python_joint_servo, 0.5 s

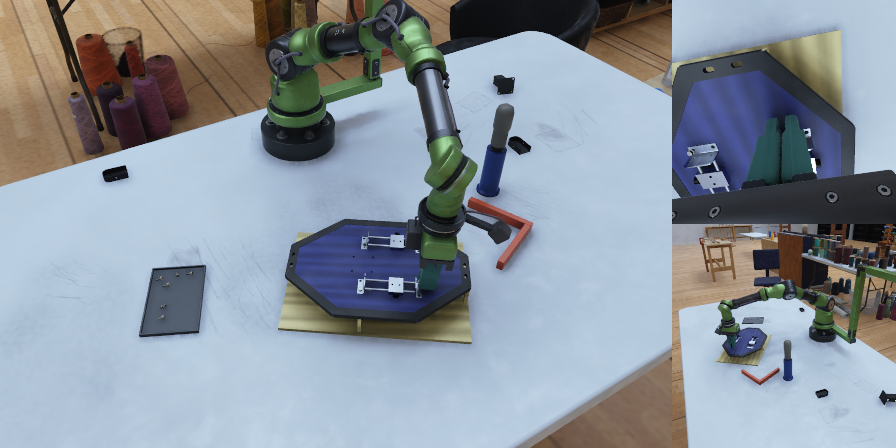R joints -20 60 -48 64 14 87 76, 546 -38 68, -2 -4 -100, 82 -57 0, 6. Camera 1015 -469 768, -64 36 -68, 49 87 -1
arm.servo_j([-0.352, 1.042, -0.841, 1.112, 0.246, 1.519, 1.322])
arm.gripper.move(0.006)

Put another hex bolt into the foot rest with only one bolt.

arm.servo_j([-0.354, 1.043, -0.838, 1.120, 0.250, 1.513, 1.323])
arm.gripper.move(0.000)
